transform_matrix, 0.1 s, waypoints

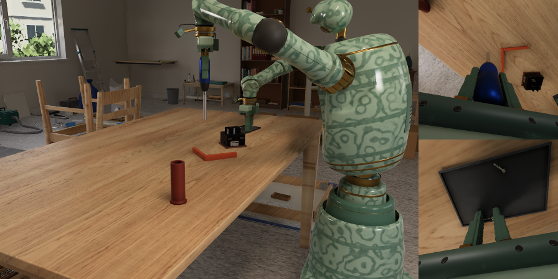R 544 -189 15, 0 0 -100, -19 -98 0, 18. L 497 388 321, 0 1 -100, 50 -87 0, 34. Base. Camera -71 1533 427, 42 -87 -25, -90 -43 0
right matrix: 0.983 -0.186 -0.002 0.544 -0.186 -0.983 -0.002 -0.189 -0.002 0.002 -1.000 0.015; gripper: 0.018
left matrix: 0.868 0.497 0.005 0.497 0.497 -0.868 0.009 0.388 0.009 -0.005 -1.000 0.321; gripper: 0.034
base: 0.000 0.000 0.000

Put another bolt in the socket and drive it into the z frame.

right matrix: 0.983 -0.183 -0.005 0.544 -0.183 -0.983 0.000 -0.189 -0.005 0.001 -1.000 0.014; gripper: 0.015
left matrix: 0.868 0.497 0.007 0.496 0.497 -0.868 -0.003 0.389 0.004 0.006 -1.000 0.322; gripper: 0.000
